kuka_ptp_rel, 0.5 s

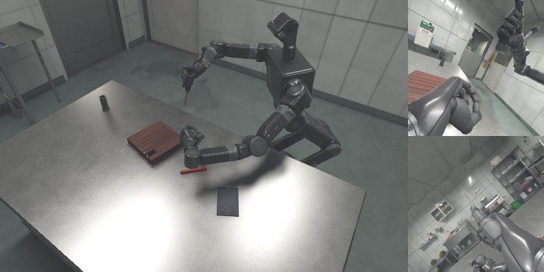R joints 101 15 -80 84 54 -7 114, 558 198 395, -20 98 -6, 95 21 21, 0, tips 65 95 80, 22 44 70, 5 43 71, -11 40 70, -29 46 72. L joints 64 32 -21 44 120 -100 -21, 559 239 144, -54 -76 -36, -72 64 -27, 0, tips 18 -39 106, 20 -52 108, 6 -44 65, -11 -42 57, -22 -42 52. Torso joints 191. Base. Camera 639 1269 1059, -9 -73 -68, -99 11 1

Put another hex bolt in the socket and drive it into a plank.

R: PTP_REL {A1 11.44, A2 1.88, A3 -10.74, A4 2.31, A5 6.59, A6 8.85, A7 2.87}
L: PTP_REL {A1 -2.24, A2 -9.39, A3 2.98, A4 0.09, A5 3.42, A6 9.42, A7 10.49}
L: GRIP(0.5)
